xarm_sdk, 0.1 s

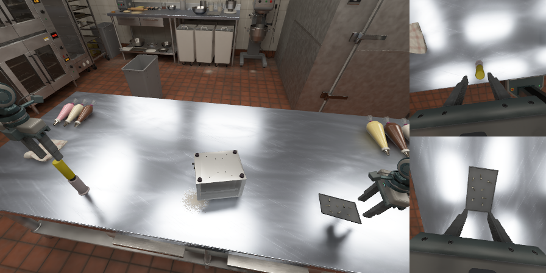R 550 -577 63, 0 0 -100, 98 -18 0, 60. L 468 649 254, 0 0 -100, 0 -100 0, 59. Camera 136 13 759, 71 11 -69, 15 -99 0
right.set_servo_cartesian([550.0, -577.2, 63.4, 179.9, -0.2, 79.9])
right.set_gripper_position(396)
left.set_servo_cartesian([467.9, 648.5, 253.5, -179.8, -0.1, 0.1])
left.set_gripper_position(393)

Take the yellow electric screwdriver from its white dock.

right.set_servo_cartesian([550.1, -577.3, 63.3, 179.9, -0.2, 79.9])
left.set_servo_cartesian([466.6, 643.8, 235.9, -179.9, -0.1, 0.1])
